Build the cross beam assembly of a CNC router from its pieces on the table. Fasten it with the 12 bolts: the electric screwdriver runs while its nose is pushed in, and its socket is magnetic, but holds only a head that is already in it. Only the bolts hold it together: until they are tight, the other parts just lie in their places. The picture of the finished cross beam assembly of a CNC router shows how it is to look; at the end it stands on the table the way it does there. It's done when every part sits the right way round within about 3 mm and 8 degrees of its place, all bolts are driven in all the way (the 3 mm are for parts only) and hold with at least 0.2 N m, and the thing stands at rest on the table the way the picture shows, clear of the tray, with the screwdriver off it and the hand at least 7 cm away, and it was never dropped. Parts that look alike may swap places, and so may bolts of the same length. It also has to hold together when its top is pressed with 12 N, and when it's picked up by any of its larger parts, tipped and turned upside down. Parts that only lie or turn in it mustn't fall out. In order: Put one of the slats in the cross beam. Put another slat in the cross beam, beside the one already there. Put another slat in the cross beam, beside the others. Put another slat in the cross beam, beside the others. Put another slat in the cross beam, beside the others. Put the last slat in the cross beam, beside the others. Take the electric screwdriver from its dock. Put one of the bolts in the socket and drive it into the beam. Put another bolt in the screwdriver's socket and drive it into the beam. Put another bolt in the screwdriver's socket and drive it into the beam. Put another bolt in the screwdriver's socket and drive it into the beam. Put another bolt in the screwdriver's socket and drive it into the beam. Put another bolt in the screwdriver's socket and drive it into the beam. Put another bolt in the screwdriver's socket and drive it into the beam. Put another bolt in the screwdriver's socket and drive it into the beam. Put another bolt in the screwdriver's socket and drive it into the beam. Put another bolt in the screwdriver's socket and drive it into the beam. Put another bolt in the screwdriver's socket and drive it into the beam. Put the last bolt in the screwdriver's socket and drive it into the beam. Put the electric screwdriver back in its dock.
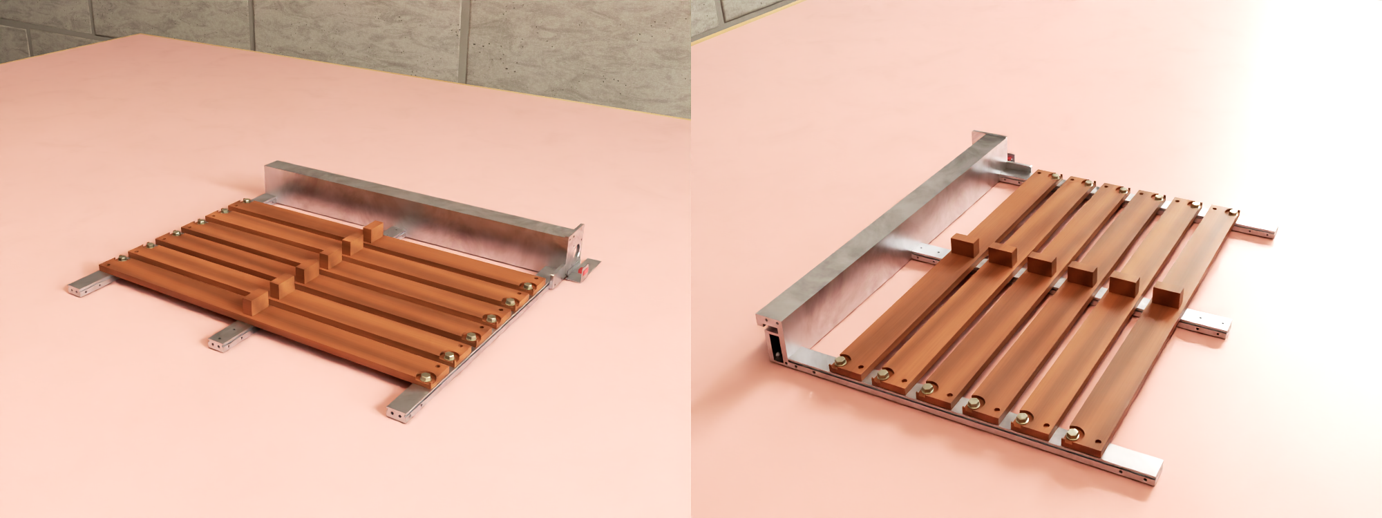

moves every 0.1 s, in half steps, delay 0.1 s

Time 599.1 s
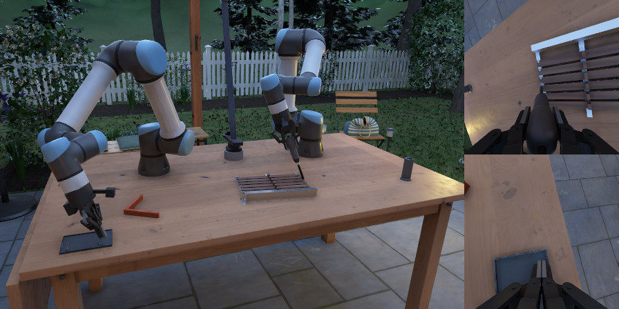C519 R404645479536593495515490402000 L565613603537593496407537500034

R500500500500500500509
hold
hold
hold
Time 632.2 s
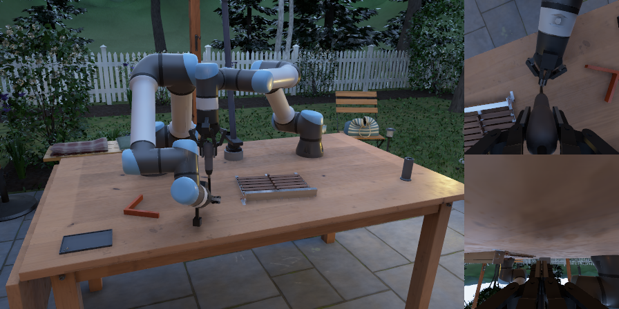C519 R481645537517551584402500519001 L482601540501600496400501500034

L494502500
L497500497
L501500496
L504500499
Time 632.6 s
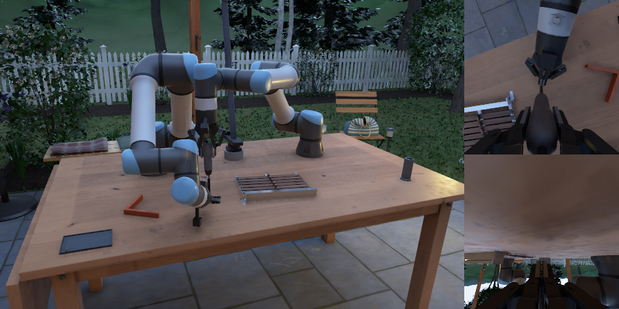C519 R481645537516552584402500519001 L481601540502600496400502500034

R500498500 L506500502
L501498504
L499500504
L495500503
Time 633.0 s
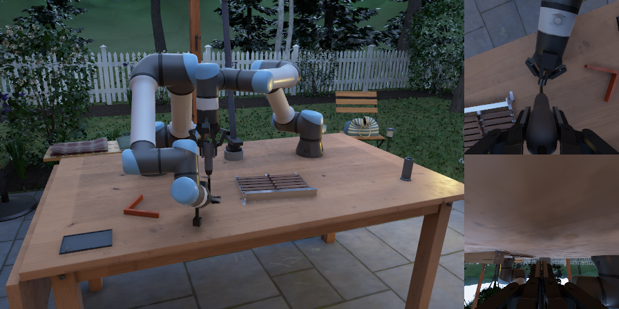C519 R481645537517551584402500519001 L482601540500600496400500500034

L496500499
L499500498
L501500498502492501500
L501500498502474501500
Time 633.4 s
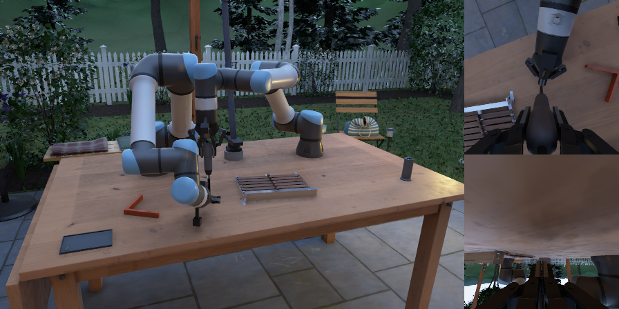C519 R481645537517552584402500519001 L481601540501600496400501500034

L502500501500460500500
L502498501499452502500
L500498500500448500500
L500500500500446500500
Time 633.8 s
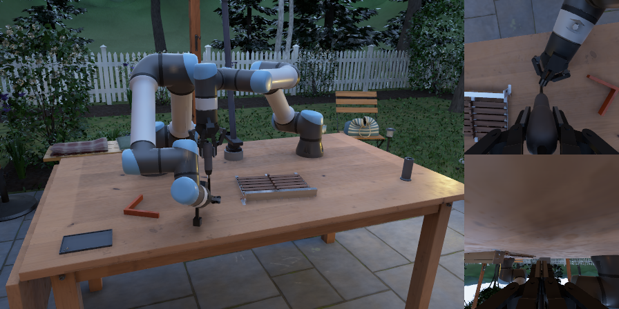C519 R481645537517551584402500519001 L481601540502600496403501474034

L500498500500462500500
L500496500501502502500
L500498500502534501500
L500498500500548500500
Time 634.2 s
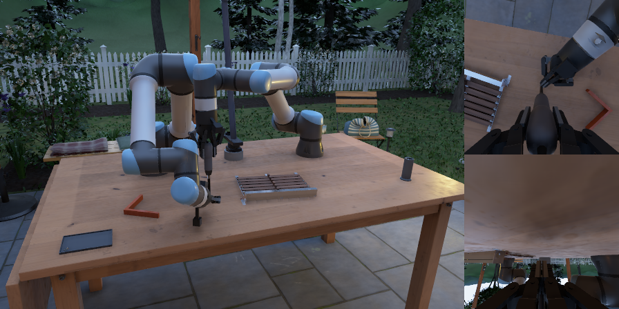C519 R481645537517551584402500519001 L481602540503600497412501453034

L499498502500552500500
L500496500500554500500
L500498500502554501500
L500498500502552501500
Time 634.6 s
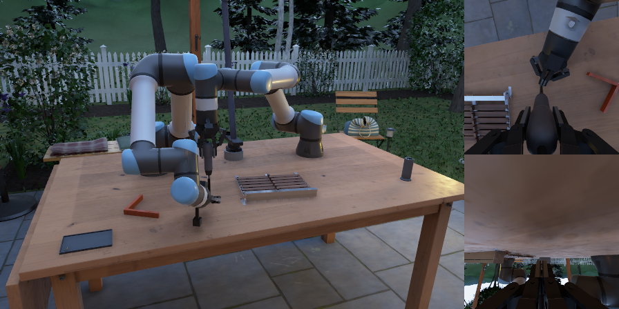C519 R481645537517551584402500519001 L481602540502600496401501490034

L499498502500552500500
L499498502500554500500
L500498500500552500500
L500498500500548500500
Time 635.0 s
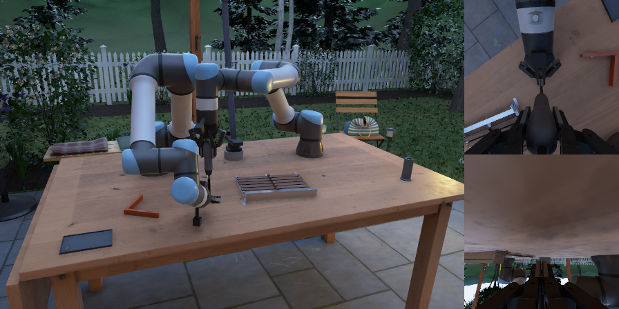C519 R481645537517551584402500519001 L481602540500600496404501529034

L500498500500530500500
L500498500500490500500
L500498500500460500500
L500498500500450500500
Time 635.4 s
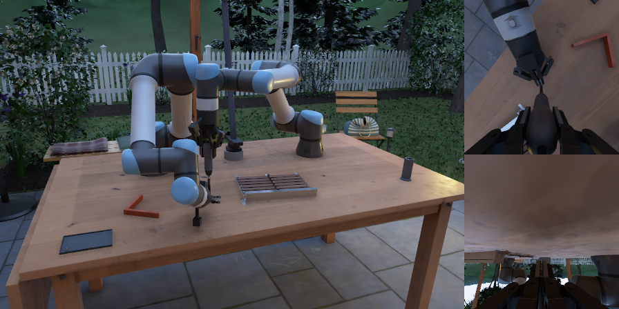C519 R481645537517551584402500519001 L481602540499600497411501545034

L500498500500446500500
L500498500500446500500
L500498500500456500500
L500498500500480500500
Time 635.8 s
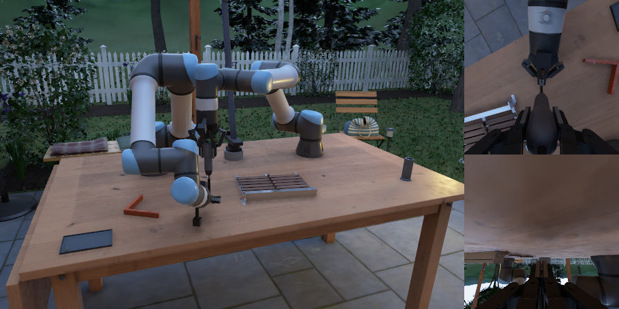C519 R481645537517551584402500519001 L481602540501600497400501508034

L500498500500500500500
hold
hold
hold
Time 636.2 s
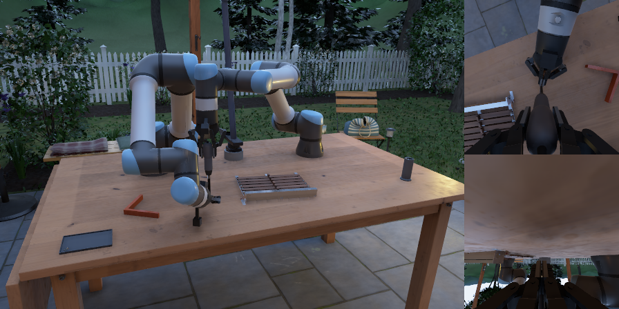C519 R481645537517551584402500519001 L481602540501600497400501500034

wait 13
R500502500500500500514
R500502500500500500505
R500500500
hold
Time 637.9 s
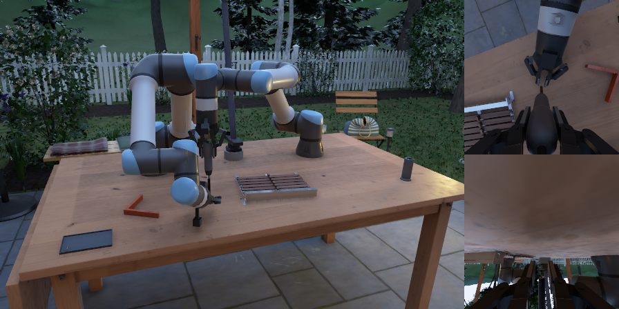C519 R481645537517551584402500519019 L481602540501600497400501500034

hold
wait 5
L500496500
L502490501
R499500498 L505484504
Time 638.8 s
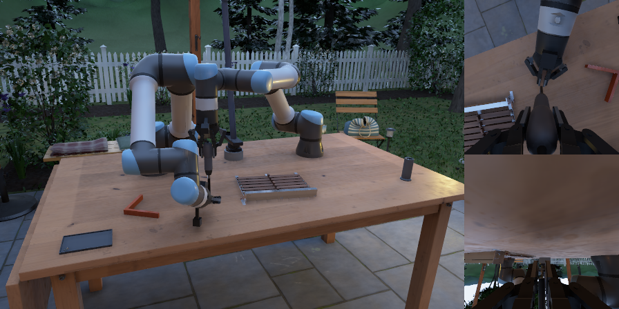C519 R481645537517551584402500519011 L481601540501600497400501500034

R498500493 L512478510
R494500484498500499500 L524476517
R483498472496498501500 L544480529
R472498461491496502500 L559486542
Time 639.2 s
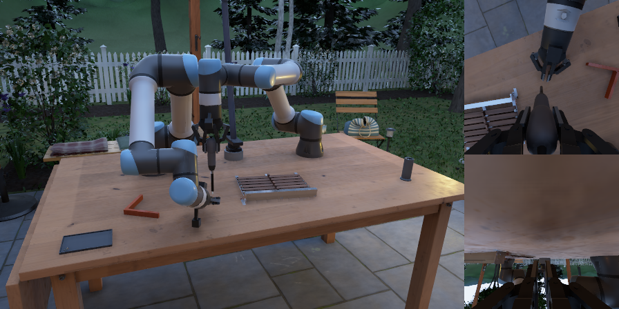C519 R480645534517552584402500519011 L485597543501600496400501500034

R454498451487492502500 L572496552
R437496444480490503500 L581502559
R423494441474488503500 L586502562
R419492441470484504500 L588500563
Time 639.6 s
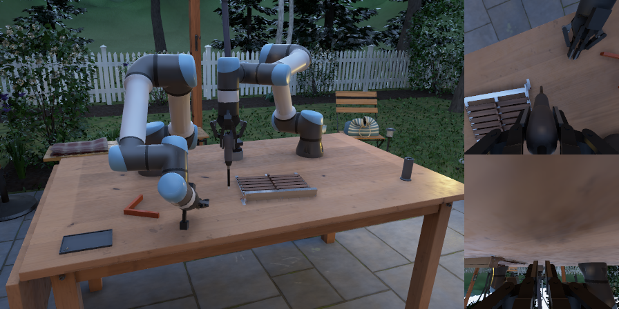C519 R469644523511562578401501513011 L501597555501600496400501500034

R417492443470484504500 L586502564
R417492443470484504500 L586504564
R413494440468484501500 L583502565
R412494437466484501500 L584502564
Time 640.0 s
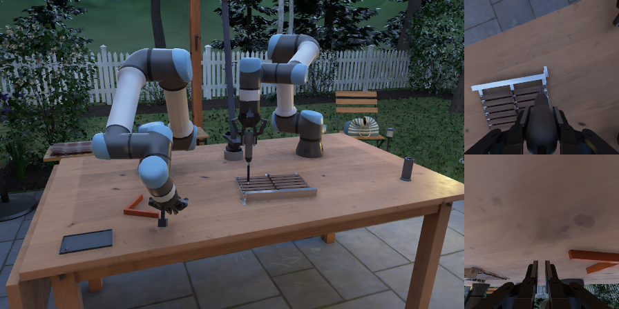C519 R451643511502578563400501502011 L520598569500600496400500500034

R412496437468484501500 L586504564
R411494439469484499500 L590504563
R411494439468484497500 L590502563
R413492440468484497500 L589502561
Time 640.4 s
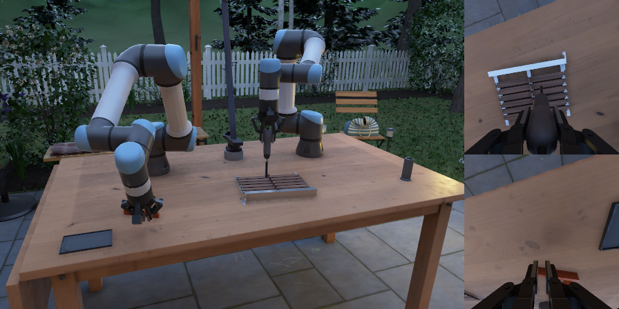C519 R431642497497590544400501491011 L539600582500600496400500500034

R411494439468484497500 L588502563
R414492438468484497500 L588502563
R416490438468484495500 L587502560
R418492439469484493500 L585504560
